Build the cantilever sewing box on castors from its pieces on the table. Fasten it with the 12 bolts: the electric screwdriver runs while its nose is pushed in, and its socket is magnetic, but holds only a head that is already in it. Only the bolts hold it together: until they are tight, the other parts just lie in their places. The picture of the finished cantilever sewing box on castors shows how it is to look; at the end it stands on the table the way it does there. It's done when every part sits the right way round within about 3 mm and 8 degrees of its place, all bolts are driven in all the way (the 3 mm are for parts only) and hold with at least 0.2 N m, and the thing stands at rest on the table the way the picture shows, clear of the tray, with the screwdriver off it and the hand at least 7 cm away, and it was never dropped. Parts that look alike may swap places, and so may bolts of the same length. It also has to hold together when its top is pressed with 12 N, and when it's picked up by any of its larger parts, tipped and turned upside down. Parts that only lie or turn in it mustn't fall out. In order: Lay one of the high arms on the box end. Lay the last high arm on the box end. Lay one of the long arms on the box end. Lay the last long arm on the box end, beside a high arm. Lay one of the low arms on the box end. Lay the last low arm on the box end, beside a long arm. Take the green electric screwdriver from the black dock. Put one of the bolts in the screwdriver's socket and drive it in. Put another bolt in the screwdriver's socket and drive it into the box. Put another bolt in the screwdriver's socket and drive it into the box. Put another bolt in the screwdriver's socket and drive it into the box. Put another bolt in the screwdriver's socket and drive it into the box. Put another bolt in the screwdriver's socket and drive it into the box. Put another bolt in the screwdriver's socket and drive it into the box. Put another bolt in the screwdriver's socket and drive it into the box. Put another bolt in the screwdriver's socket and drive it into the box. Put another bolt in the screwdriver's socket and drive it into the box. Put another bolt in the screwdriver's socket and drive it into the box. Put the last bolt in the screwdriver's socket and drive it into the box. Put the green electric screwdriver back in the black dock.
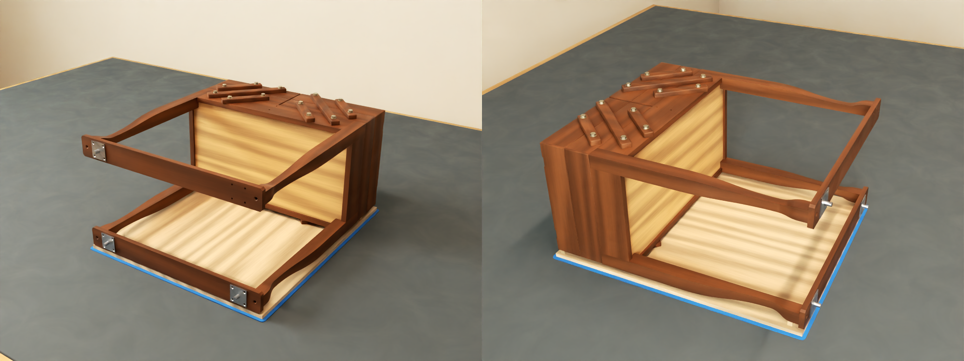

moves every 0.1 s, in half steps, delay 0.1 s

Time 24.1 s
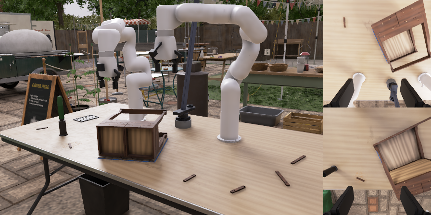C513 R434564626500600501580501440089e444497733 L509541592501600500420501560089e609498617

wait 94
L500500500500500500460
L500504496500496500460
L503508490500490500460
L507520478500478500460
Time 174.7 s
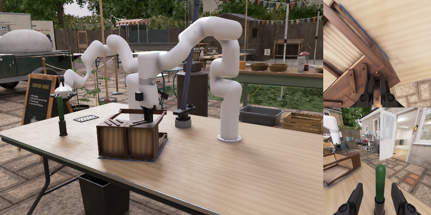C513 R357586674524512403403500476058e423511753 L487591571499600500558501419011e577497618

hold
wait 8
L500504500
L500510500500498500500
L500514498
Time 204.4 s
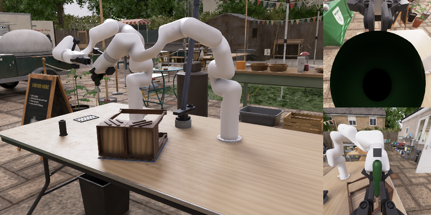C513 R407530632574512434433500425012e456497707 L422549619442565550566501575029e559503615

R491516516504498504500
R484532531508500508500
R479548545511500513500
R472564560515502517500
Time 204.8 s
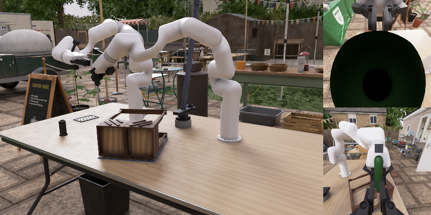C513 R406534636574516435434500425012e454497709 L422549619442565550566501575029e559503615

R470572570517500519500e489498513
R470578574519500521500
R465578576519500521500
R470574570521498521500
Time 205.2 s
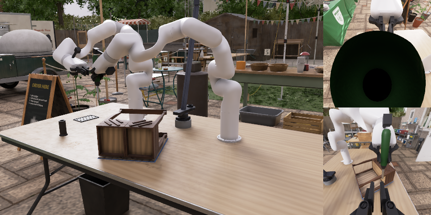C513 R399548650570532437433500426012e452497711 L422549619442565550566501575029e559503615

R466576572521500521500
R468574568519498521500
R468576572519498521500
R466578574521500523500
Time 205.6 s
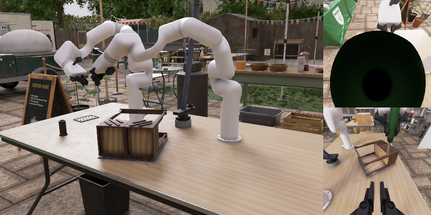C513 R393564665565550443433501425011e450497713 L422549619442565550566501575029e559503615

R468578572521500523500e498500506
R466580572521500523500
R466576572519500521500
R470566560517500519500
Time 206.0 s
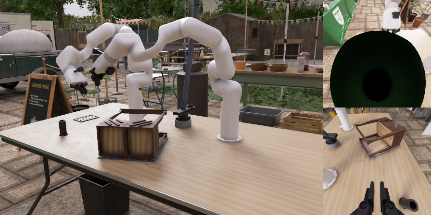C513 R386580681556566451433501425012e448496716 L422549619442565550566501575029e559503615

R473558555515500517500
R480540537511500513500
R489526523508500508500
R493512510506500506500
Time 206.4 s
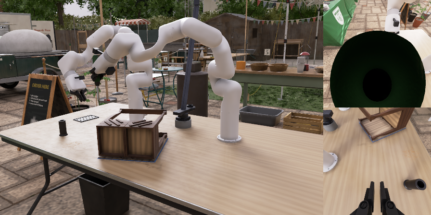C513 R380592692549576458434501425012e446496720 L422549619442565550566501575029e559503615

hold
hold
hold
hold
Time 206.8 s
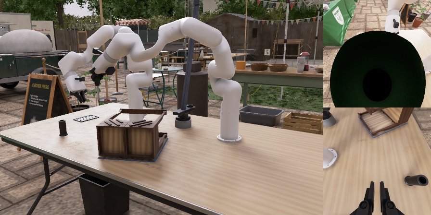C513 R380593693547579459434501425012e447496719 L422549619442565550566501575029e559503615

hold
R500500500
R500504504
R497512512502502500500
R495520520506502502500
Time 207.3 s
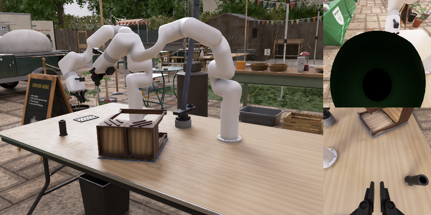C513 R379594694546579460434501425012e447496719 L422549619442565550566501575029e559503615

R492528528508502504500e496500500
R490534535510504507500
R489542545512504509500e496500502
R487544551514504509500e496500504
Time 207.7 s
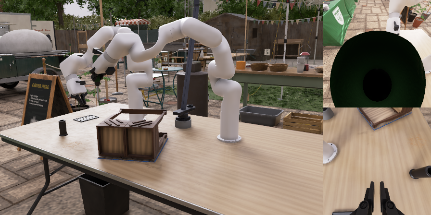C513 R378600700543582463432503427012e446497721 L422549619442565550566501575029e559503615

R487546553515502511500
R487548559517502513500e496500506
R484546561517502515500e497500512
R482542563515502517500e499500514
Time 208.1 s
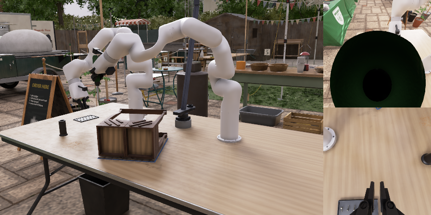C513 R376608710537588471431505428012e445497722 L422549619442565550566501575029e559503615

R482540563515500519500e499500514
R482538563517498519500e503500514
R480530561517498521500
R481526559517496521500e510498509
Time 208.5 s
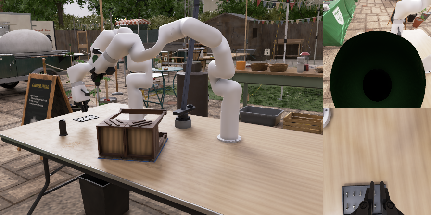C513 R373617725525595482430505429012e445497725 L422549619442565550566501575029e559503615

R481518557517496523500e514498505
R483514549517496523500
R481510555518494527500e520496501
R481506557518494527500
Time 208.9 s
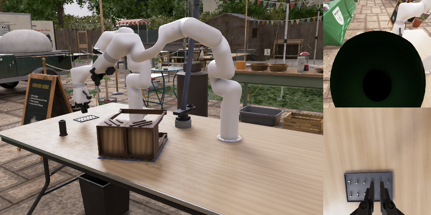C513 R370620733515598490431503428012e446497727 L422549619442565550566501575029e559503615

R483502549517492523500
R488502537513494517500e510498495
R490500525511496513500
R495500522509496511500
